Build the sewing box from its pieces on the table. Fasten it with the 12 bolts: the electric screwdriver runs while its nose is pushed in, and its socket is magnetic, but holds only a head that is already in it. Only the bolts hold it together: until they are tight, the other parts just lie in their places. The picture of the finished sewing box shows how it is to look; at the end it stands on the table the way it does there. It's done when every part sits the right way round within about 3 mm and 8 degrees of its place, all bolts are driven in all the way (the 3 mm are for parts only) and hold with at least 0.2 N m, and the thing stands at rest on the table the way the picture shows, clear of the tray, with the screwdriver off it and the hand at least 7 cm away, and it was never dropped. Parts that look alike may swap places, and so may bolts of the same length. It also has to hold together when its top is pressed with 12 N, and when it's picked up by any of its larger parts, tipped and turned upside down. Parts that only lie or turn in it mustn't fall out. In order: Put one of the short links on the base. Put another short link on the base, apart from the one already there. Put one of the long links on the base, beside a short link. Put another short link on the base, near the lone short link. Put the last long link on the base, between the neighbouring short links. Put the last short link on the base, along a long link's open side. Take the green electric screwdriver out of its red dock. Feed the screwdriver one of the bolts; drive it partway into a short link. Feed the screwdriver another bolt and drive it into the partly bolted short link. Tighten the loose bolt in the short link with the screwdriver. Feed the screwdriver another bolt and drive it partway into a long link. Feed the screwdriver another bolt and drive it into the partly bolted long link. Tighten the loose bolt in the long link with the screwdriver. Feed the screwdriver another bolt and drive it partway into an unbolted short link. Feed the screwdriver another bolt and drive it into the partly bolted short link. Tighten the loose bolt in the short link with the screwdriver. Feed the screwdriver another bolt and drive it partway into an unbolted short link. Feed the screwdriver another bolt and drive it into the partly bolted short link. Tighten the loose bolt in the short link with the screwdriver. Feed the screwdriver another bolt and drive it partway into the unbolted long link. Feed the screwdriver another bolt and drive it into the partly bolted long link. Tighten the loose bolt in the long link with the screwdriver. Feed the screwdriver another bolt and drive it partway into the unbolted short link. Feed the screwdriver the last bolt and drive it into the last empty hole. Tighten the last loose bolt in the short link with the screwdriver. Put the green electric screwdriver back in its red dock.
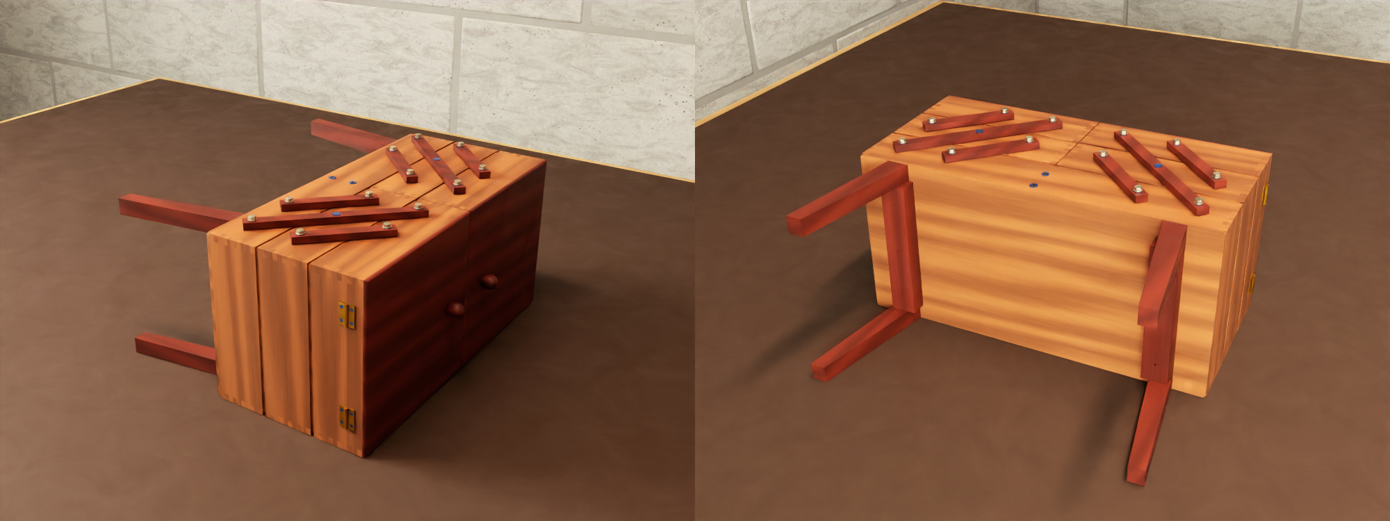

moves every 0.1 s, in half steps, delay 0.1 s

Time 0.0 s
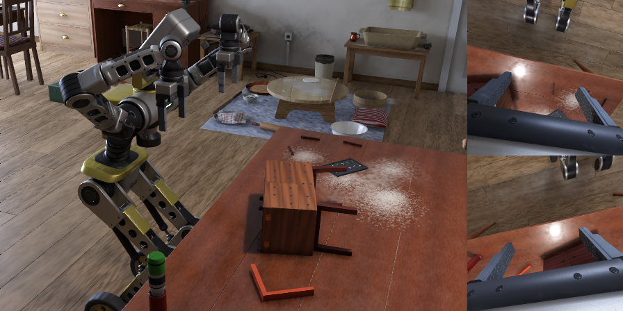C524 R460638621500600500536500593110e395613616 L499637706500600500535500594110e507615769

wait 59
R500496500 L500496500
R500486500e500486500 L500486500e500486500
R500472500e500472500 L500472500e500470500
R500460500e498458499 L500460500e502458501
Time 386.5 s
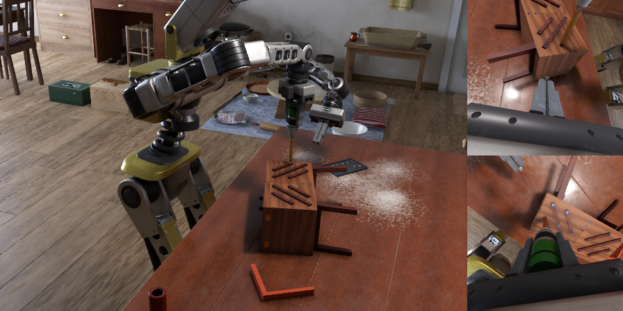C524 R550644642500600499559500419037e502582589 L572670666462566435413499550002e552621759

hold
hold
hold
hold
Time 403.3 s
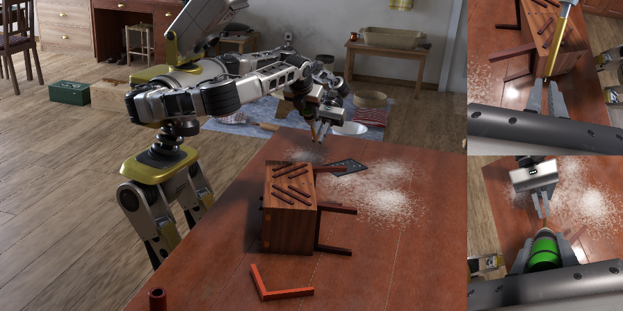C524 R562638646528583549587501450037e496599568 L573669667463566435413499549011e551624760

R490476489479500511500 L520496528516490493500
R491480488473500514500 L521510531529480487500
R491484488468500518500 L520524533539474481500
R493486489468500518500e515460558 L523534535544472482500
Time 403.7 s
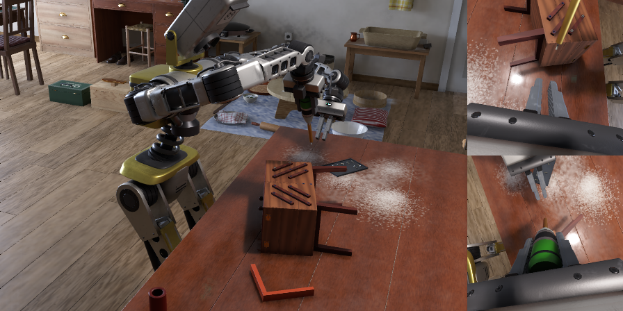C524 R560634644518593532587500450037e498591576 L578671674477581446407499538011e549623763

R493488491468500518500 L525536536547470484500
R493490491468500518500 L524536538552468487500
R495496492469500517500 L523534539553466490500
R498502492476500513500 L524534542550466490500
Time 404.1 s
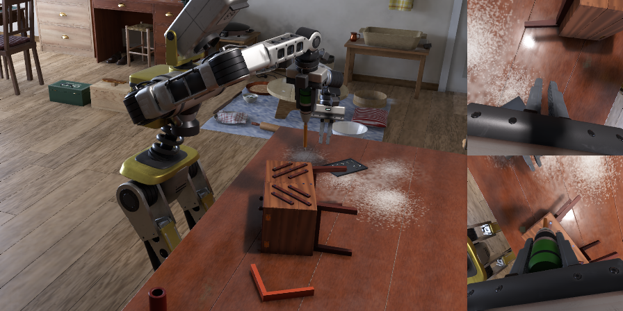C524 R558632642505599509587500450037e501586590 L583678682495597476401498514011e552622759

R503506490482500510500 L528534547543466495500
R511510490490500506500 L535538551532464498500
R512512491 L543544556519462500500
R509508493 L551552558507460500500
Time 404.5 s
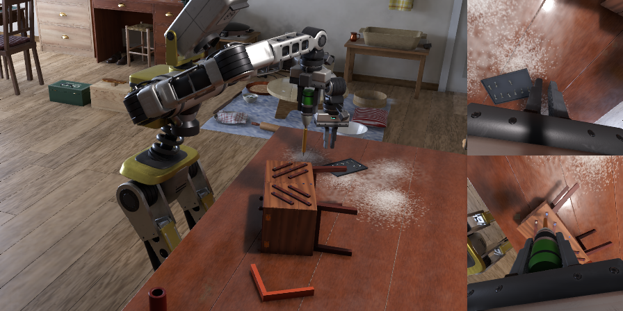C524 R560634640500600500587500450037e504587595 L590687693500600500401500487011e555623755

R505502496 L557554560500458500500e493506508
L557554557500458500500
L554552553500462500500
L551552547501466498500
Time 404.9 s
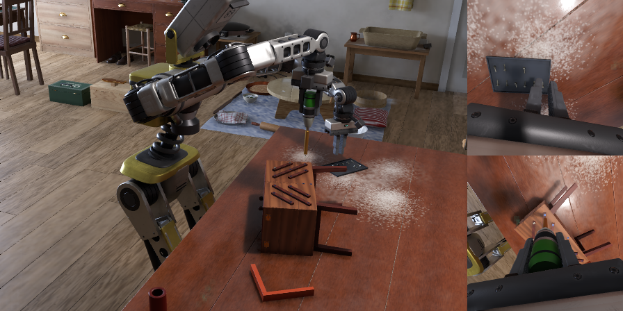C524 R561635639500600500587500450037e504586595 L602699705499600500409499458011e555625756

L541544536499472497500
L523534523498482499500
L511524513500492500500
L504514505
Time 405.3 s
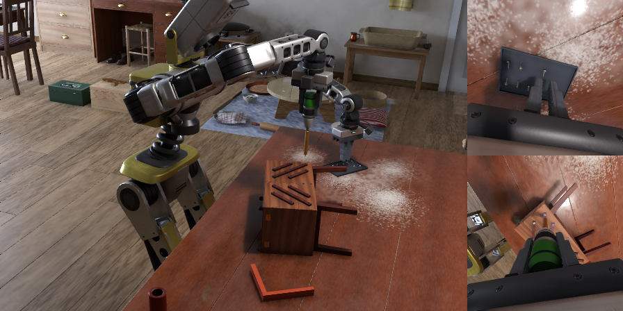C524 R561635639500600500587500450037e504586595 L608706711499600500417499445011e556627754

L502506501
hold
hold
hold
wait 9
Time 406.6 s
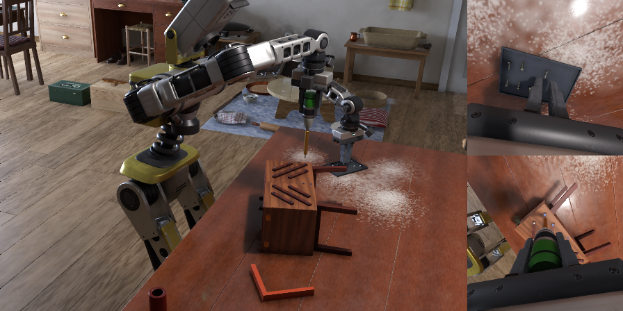C524 R561635639500600500587500450037e504586595 L608707712499600500416500445011e556627754

hold
R500500500
R499504502
R500510504
R503516507
R503518507
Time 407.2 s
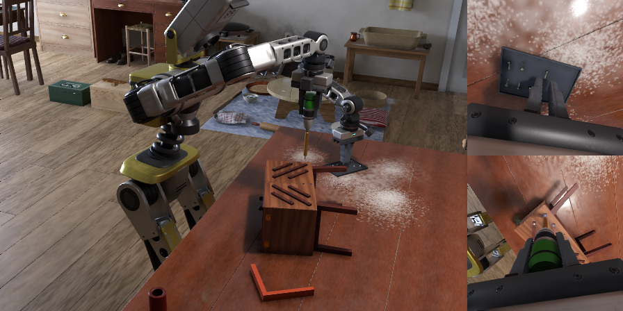C524 R561637640500600500587500450037e505587595 L608707712499600500416500445011e556627754

R501514505
R499508502
R500504500
R500502500
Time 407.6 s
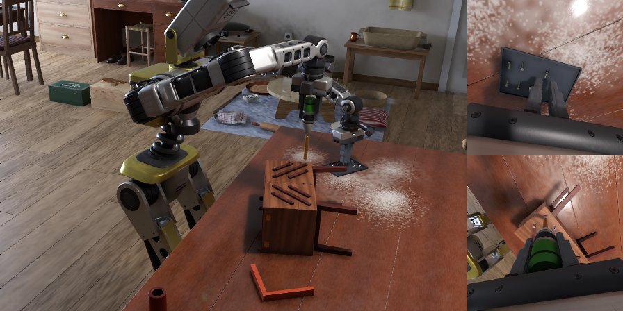C524 R561640641500600500587500450037e505588595 L608707712499600500416500445011e556627754

R500500500
R498500499
R498502499
R500504500
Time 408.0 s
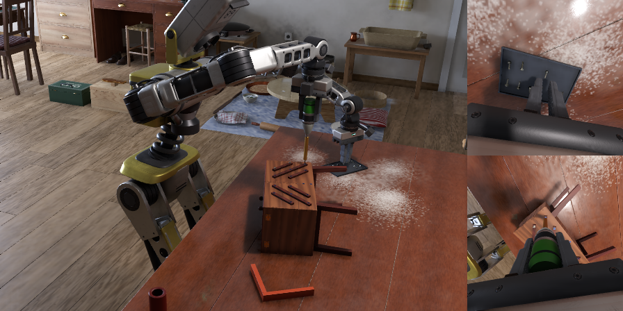C524 R561641641500600500587500450037e505589594 L608707712499600500416500445011e556627754

hold
R500504500
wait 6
R501502498
R504500500
R507498500
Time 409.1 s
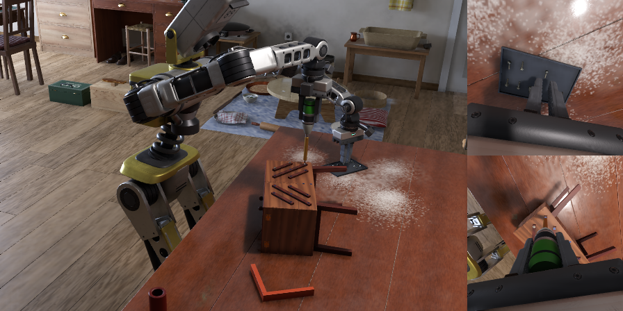C524 R561641641500600500587500450037e505589595 L608707712499600500416500445011e556627754

hold
hold
R496498500
R494498499
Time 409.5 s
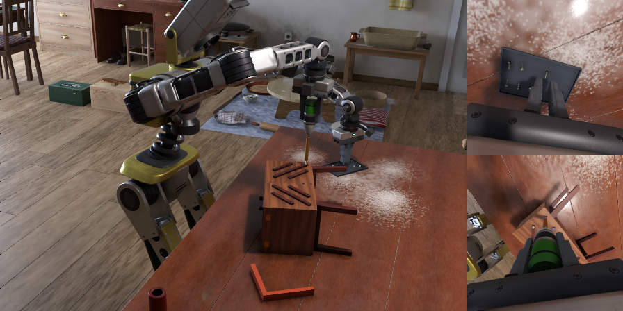C524 R562641641500600500587500450037e506589595 L608707712499600500416500445011e556627754

R496500500
hold
R499500502
hold
hold
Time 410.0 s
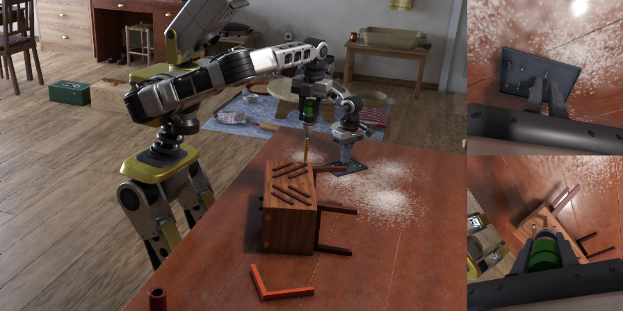C524 R561641641500600500587500450037e505589594 L608707712499600500416500445011e556627754

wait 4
R500500500
hold
R499502502
R501502503
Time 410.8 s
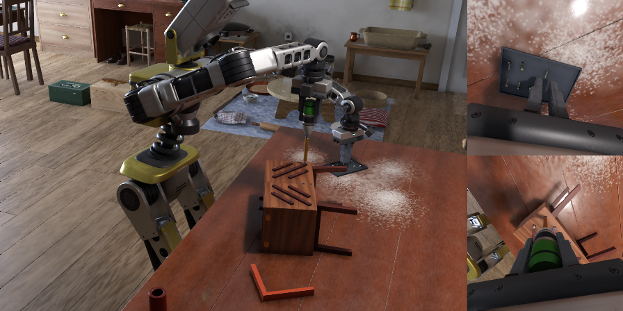C524 R561642641500600500587500450037e505589594 L608707712499600500416500445011e556627754

R500502500
R500502500
hold
R498500499
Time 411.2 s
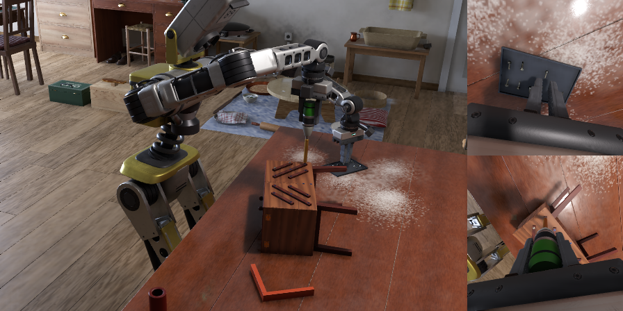C524 R561642641500600500587500450037e506589594 L608707712499600500416500445011e556627754

R500500500
R500502500
hold
hold
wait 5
